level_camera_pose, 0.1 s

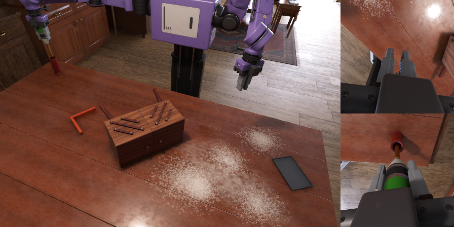R -709 546 1192, 0 100 -1, -99 0 11, 37. L 309 512 708, 0 100 0, -94 0 -34, 14. Base. Camera 785, 2 69 73, 100 -3 0
R323636548500600499401500511037 L577628427500600500406500466014 B500500500

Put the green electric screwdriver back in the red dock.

R323644548500600499401500511027
